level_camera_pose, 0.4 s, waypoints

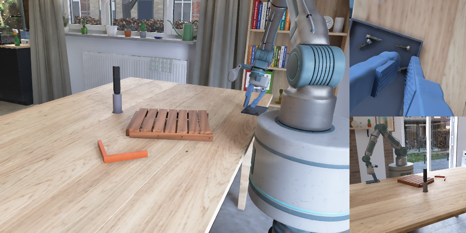R 355 377 1324, -25 95 -21, -87 -13 48, 12. Base. Camera 405, 1 32 95, 100 -3 0
R589594581475595479413487548012 B500500500

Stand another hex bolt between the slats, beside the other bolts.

R589594581446584499450469580012
